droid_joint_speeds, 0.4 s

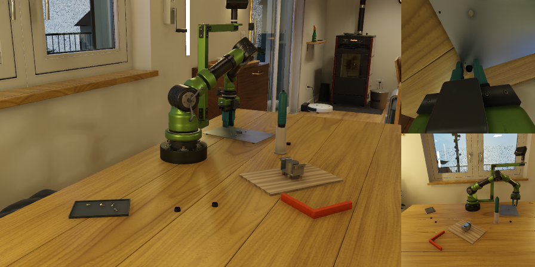R joints -55 57 57 93 -73 71 130, -23 468 780, -1 0 -100, -37 -93 0, 27. Camera 716 -1305 1244, -43 87 -26, 90 45 1

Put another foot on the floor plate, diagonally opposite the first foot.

[0.04, -0.07, 0.04, 0.00, 0.05, 0.06, -0.07, 0.72]
